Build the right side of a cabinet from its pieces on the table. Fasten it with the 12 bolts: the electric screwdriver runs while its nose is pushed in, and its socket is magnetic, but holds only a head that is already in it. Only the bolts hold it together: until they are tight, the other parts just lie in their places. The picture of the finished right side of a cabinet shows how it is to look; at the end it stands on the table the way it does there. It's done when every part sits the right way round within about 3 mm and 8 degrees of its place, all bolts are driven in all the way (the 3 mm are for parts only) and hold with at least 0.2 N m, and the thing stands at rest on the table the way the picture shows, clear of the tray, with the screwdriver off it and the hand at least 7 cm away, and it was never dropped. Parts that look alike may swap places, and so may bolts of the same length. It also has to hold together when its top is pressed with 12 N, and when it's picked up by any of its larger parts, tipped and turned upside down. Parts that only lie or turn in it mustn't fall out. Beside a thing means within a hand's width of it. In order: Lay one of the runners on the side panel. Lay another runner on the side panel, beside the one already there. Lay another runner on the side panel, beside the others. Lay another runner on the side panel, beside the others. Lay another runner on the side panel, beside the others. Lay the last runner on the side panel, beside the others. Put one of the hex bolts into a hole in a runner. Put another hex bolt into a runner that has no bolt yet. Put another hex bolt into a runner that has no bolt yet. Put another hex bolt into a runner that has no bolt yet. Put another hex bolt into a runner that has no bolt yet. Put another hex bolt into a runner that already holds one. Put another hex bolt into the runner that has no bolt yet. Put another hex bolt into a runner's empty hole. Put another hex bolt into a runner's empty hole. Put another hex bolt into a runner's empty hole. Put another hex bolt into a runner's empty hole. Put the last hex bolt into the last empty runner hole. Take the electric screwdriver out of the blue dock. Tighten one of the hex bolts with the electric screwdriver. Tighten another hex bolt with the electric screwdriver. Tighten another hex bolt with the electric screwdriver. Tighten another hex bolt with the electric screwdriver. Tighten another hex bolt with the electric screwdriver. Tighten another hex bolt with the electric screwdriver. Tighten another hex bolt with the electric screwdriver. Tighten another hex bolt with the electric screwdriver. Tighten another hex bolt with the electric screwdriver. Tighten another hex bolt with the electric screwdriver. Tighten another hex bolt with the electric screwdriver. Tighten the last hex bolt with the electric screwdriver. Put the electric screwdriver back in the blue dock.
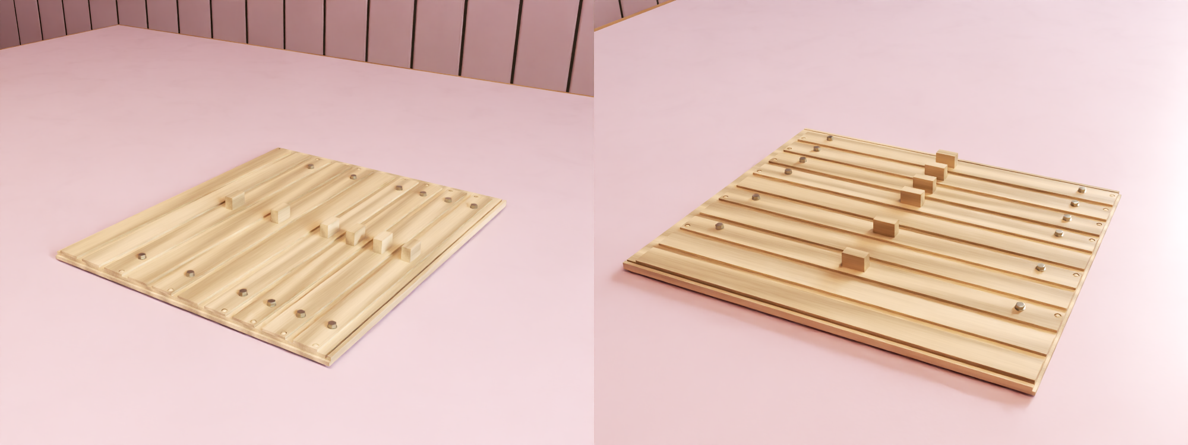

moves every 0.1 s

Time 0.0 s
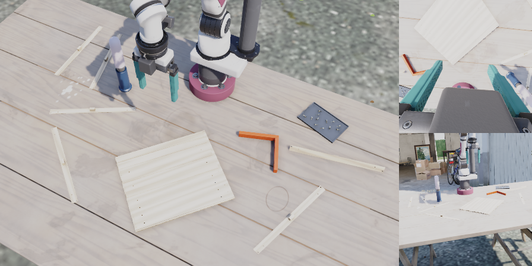C557 R477687404499600501412499547080

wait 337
R499501500
R494506498500502500500
R487513495500504500496
R479521492499506500500
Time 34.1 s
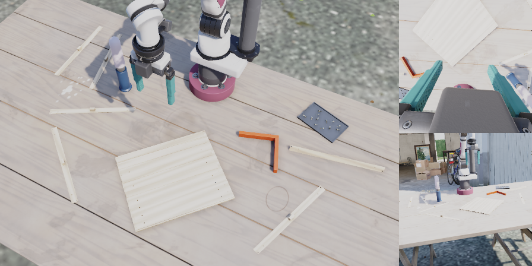C557 R474690403500600501413499550080

R472528490499507501486
R467533490499509501500
R464534491499510501489
R462535492499509502500
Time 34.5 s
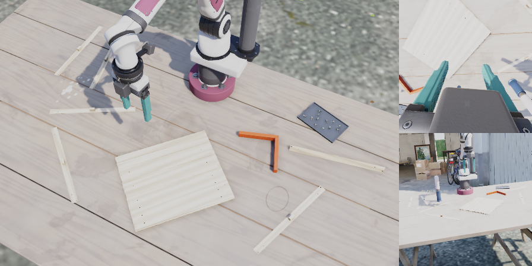C557 R460703399500600501420499560055

R462535493499509502490
R462533494499509502500
R462532495498510502490
R461532496498510502500
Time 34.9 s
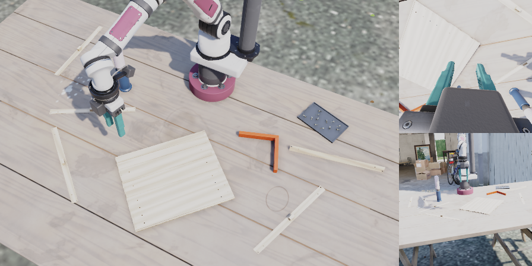C557 R446717397499600500428499569038

R460532497499509502495
R459532498499508502500
R460531500499509502500
R459531502499509502500
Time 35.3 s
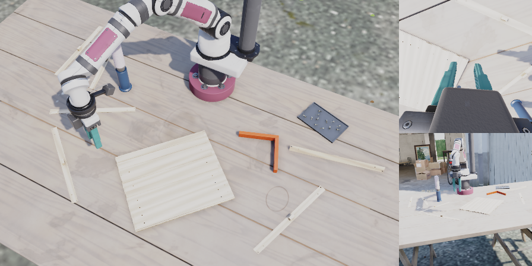C557 R426732396498600500440499580030

R457531504499509503500
R458530506499509503500
R459531507498508502500
R460533507499508502500
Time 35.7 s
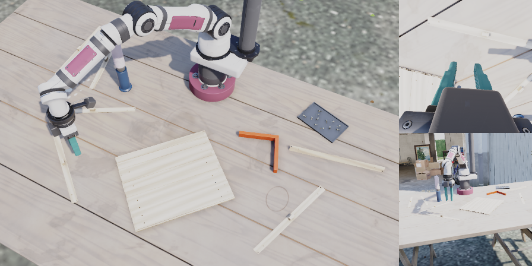C557 R408746398496600499451499587030

R463534507499507502500
R466534507499506502500
R472533506499506502500
R482528503
